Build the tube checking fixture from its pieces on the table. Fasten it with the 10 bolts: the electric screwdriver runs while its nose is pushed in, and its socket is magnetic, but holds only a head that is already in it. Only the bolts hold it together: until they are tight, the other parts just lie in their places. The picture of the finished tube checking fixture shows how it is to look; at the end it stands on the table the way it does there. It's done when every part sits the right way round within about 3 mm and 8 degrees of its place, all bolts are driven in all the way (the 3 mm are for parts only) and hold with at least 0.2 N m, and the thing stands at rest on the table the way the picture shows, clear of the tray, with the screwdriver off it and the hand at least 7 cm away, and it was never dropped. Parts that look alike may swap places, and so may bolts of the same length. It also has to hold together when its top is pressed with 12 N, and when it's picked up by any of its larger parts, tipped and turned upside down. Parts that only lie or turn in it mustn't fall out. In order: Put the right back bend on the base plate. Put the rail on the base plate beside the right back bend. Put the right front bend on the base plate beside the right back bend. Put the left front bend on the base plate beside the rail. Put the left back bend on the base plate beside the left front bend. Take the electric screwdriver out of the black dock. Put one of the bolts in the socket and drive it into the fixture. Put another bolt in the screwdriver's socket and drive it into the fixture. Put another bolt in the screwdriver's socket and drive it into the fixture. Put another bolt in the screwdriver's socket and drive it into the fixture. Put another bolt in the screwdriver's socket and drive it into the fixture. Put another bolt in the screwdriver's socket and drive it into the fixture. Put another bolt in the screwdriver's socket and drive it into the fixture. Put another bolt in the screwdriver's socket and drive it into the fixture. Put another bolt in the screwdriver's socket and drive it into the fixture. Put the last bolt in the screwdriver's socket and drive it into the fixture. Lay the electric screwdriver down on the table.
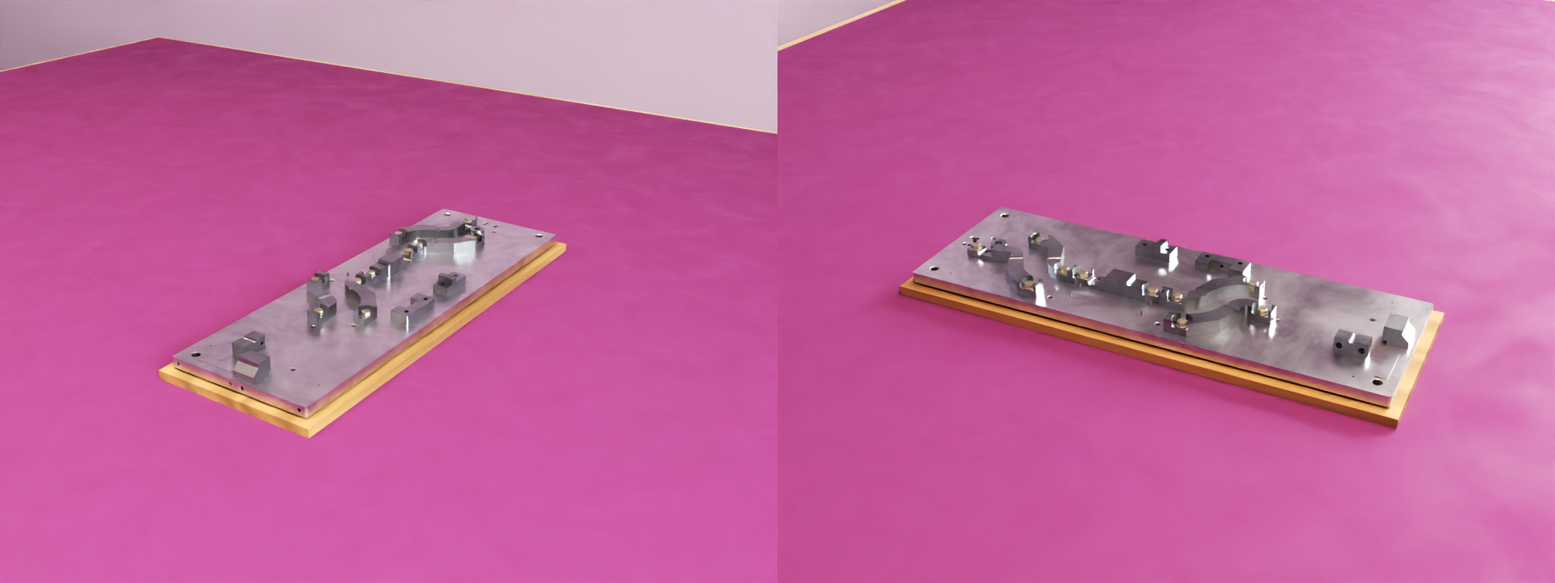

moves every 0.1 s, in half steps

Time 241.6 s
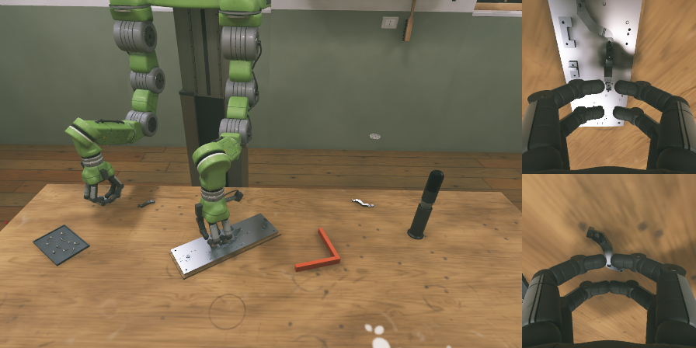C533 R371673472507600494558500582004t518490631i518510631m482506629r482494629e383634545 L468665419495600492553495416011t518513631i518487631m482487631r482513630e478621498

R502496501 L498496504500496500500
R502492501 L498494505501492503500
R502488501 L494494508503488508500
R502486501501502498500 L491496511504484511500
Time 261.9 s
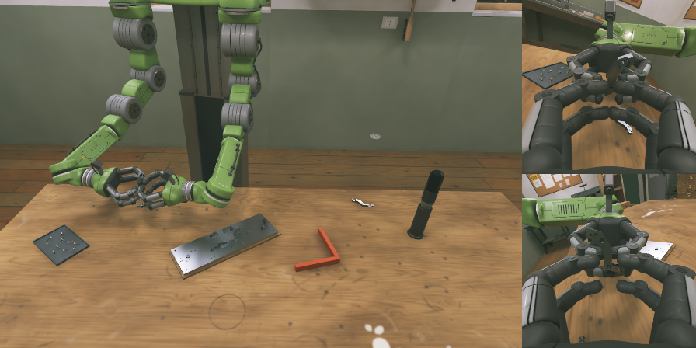C533 R408648452598511483481524405018t518483631i518517631m482517631r482483631e375614532 L409646453404516525520475595003t518511631i518492630m482495630r482507629e479612511

hold
R499498502
R497498503 Li500505497
R492496503
R482496505
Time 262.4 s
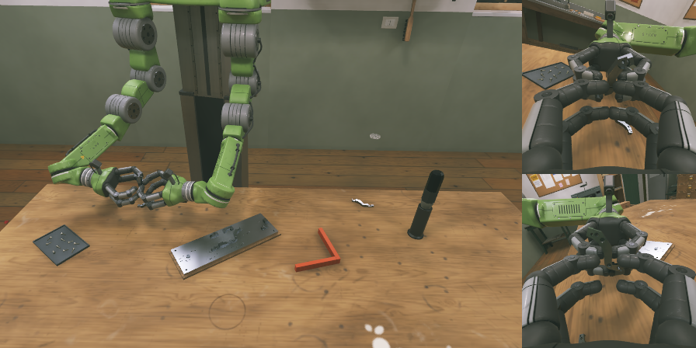C533 R407648452598511483481524405018t518483631i518517631m482517631r482483631e374613532 L409646453404516525520475595003t518511631i518492630m482495630r482507629e479612511

R472496505 L502498501
R464494508 L504498502
R463492509 L508498502501500498500
R468494507 L513498500502500496500
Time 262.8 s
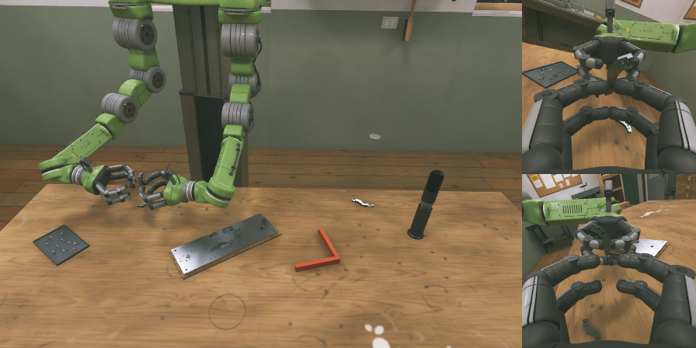C533 R399647453598511483481524405018t518483631i518517631m482517631r482483631e371612531 L410646453405517525520475595003t518511631i518492630m482495630r482507629e479612511

R480496504 L516500499505500494500
L521500497508498493500
R499498502 L525500494508498488500
L529504494511498485500
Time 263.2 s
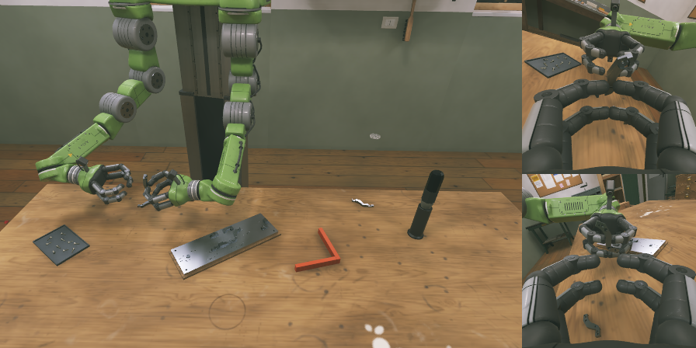C533 R397647453598511483481524405018t518483631i518517631m482517631r482483631e370612530 L415647452406522525517468593003t518511631i518492630m482495630r482507629e480611511

R501498503 L532504493515496482500t500495497
L536504494516496479500
L538506493518494475500
L539506491519494473500
